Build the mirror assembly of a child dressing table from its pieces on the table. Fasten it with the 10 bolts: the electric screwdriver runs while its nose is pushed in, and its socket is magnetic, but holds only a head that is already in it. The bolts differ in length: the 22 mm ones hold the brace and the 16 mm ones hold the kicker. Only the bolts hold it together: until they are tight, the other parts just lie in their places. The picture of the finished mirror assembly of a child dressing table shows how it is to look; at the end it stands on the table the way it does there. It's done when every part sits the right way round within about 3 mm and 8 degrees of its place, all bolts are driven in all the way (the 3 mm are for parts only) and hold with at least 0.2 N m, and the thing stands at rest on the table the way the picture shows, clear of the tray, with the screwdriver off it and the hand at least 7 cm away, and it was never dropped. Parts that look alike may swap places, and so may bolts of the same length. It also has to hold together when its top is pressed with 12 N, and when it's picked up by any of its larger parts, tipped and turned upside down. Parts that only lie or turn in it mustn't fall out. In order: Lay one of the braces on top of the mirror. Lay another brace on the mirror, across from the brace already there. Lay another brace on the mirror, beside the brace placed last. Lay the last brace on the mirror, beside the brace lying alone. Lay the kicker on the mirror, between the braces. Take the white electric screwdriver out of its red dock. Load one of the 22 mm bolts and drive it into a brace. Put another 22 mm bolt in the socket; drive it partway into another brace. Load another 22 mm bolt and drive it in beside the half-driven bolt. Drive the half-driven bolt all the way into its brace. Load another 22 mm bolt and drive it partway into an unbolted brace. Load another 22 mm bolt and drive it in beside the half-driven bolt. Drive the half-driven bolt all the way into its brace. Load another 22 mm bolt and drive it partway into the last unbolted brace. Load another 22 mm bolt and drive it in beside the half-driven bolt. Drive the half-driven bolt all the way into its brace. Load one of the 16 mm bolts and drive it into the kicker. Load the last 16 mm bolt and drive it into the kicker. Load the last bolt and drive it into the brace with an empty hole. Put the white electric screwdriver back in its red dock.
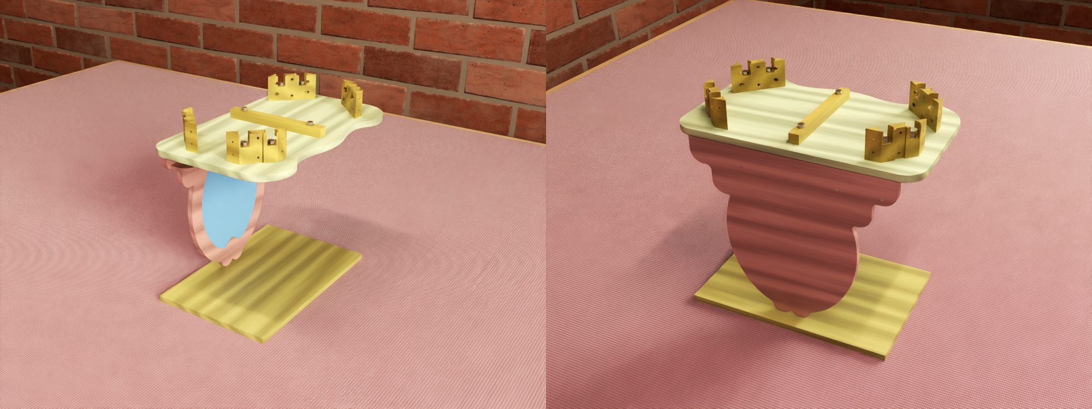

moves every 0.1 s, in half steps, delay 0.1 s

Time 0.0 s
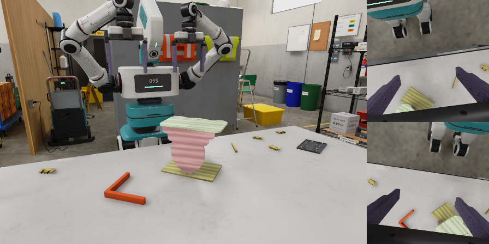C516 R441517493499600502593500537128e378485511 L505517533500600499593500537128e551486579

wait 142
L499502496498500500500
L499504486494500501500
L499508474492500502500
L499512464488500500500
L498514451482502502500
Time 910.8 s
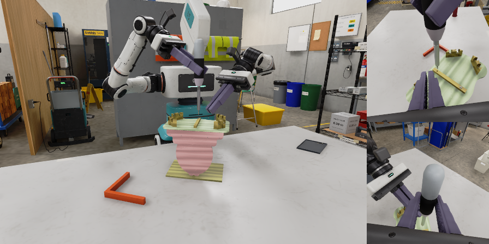C516 R513513439575554462454502411032e426531497 L519545441440566455441501581004e595511538

R493526495 L497546496e495510495
R496516501 L500540500
R498506502 L500528502
L500520502
R500500500 L498516502
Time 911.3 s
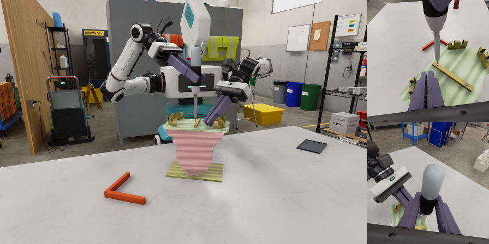C516 R512518438575554462454502411032e423535498 L518556440441568456441501581004e592514536

L498512502
L500514502
hold
hold
hold
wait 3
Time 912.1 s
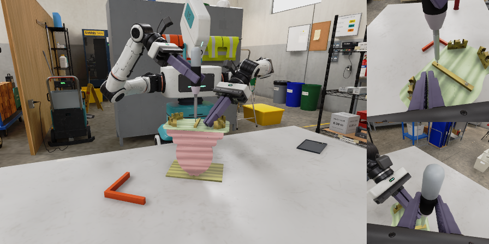C516 R512518438575554462454502411032e423536498 L518556440440567455441501580004e593515536

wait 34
R500502500
R502506500
R502508500
R500508500
R500506498
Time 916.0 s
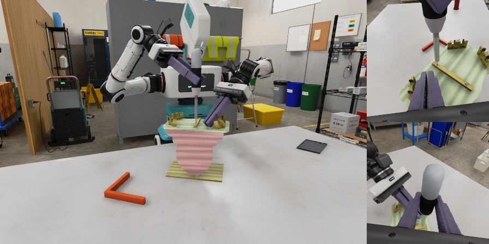C516 R512519439575554462454502411032e422536498 L518556440440567455441501580004e593515536

R500504498
R500504498
R500504500
hold
hold
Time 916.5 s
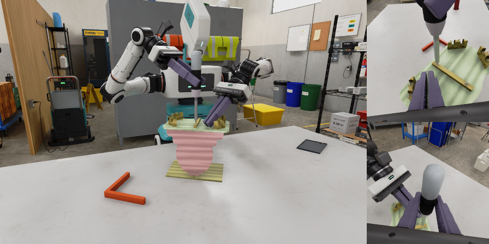C516 R512521438575554462454502411032e422537498 L518556440440567455441501580004e593515536

hold
hold
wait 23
R500504498
R500506498
R500506498
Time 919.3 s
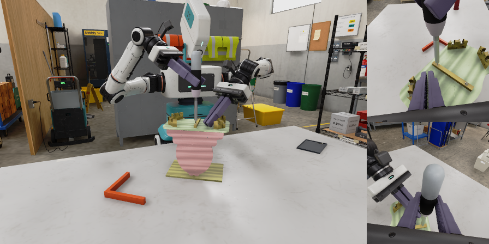C516 R512521438575554462454502411032e422537498 L518556440440567455441501580004e593515536

R500504500
R498504500
hold
R500500498
R502500498
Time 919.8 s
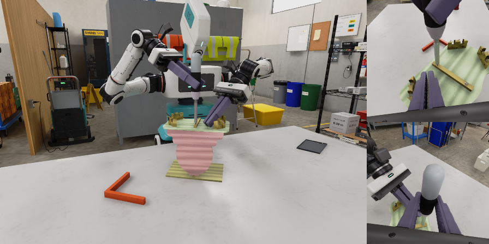C516 R512522438575554462454502411032e421538499 L518556440440567455441501580004e593515536

R502500500
hold
R500500500
hold
R500500498
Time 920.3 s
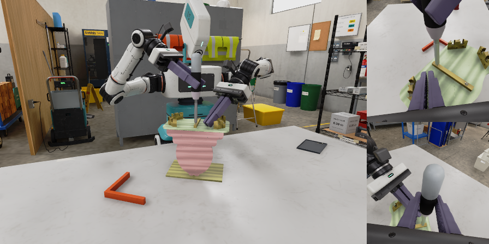C516 R512522438575555462453502411032e421538499 L518556440440567455441501580004e593515536

hold
hold
R500500500
hold
hold
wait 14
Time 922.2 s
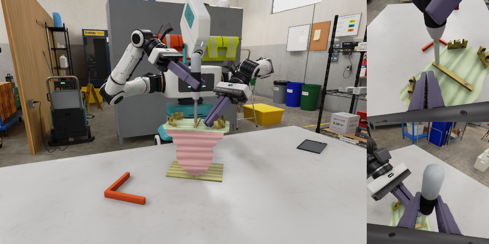C516 R512522438575554462454502411032e421538499 L518556440440567455441501580004e593515536

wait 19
R500504500
R500508500
R500514498502500500500
R502518498
R502516498
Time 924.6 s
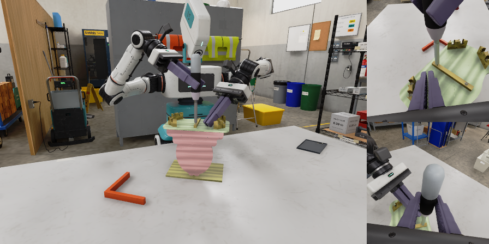C516 R512523439575554462454502411032e421539499 L518556440441567455441501580004e593515536

hold
R502514498
R502516498
hold
hold
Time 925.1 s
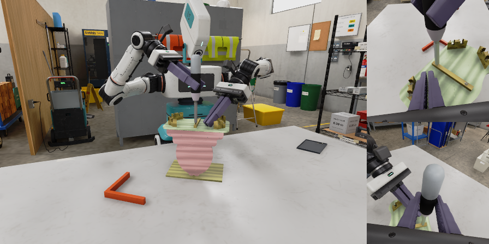C516 R512523439575554461453502412032e420539499 L518556440441567455441501580004e593515536

R502516498
hold
hold
hold
R502516498
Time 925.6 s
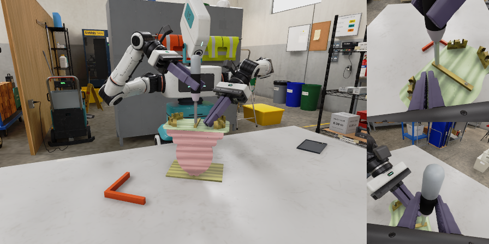C516 R512524439575554461453502411032e420540499 L518556440441567455441501580004e593515536

hold
hold
hold
hold
R502516498
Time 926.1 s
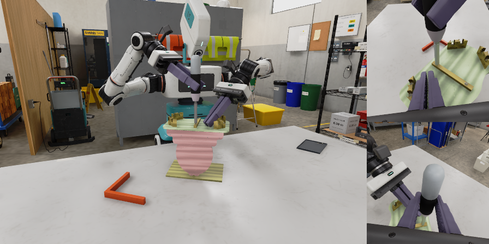C516 R511524439575553461454502411032e420540499 L518556440441567455441501580004e593515536

hold
hold
hold
hold
R502516498
